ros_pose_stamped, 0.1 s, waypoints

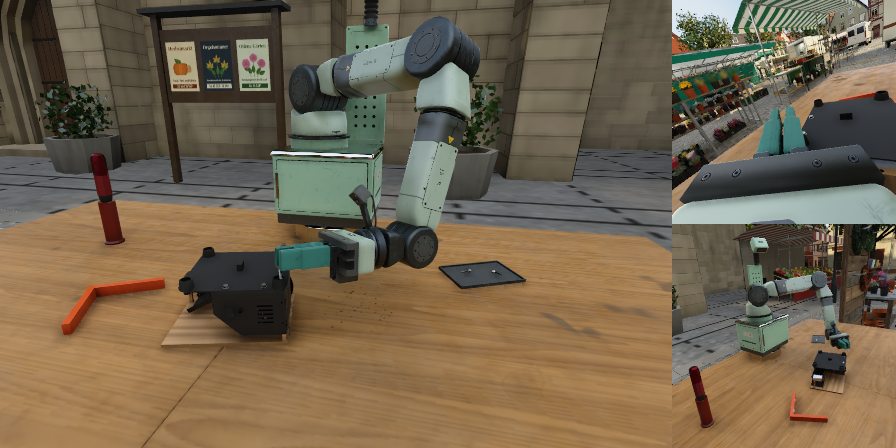R 493 55 143, 65 -76 9, -75 -65 -12, 8. Camera 934 229 353, -92 -21 -32, -22 97 0
pose: {position: {x: 0.4927, y: 0.0547, z: 0.1426}, orientation: {x: 0.596, y: -0.320, z: 0.687, w: 0.267}}
gripper: {position: 0.0080}

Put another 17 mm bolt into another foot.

pose: {position: {x: 0.4824, y: 0.0460, z: 0.1386}, orientation: {x: 0.597, y: -0.321, z: 0.685, w: 0.268}}
gripper: {position: 0.0001}
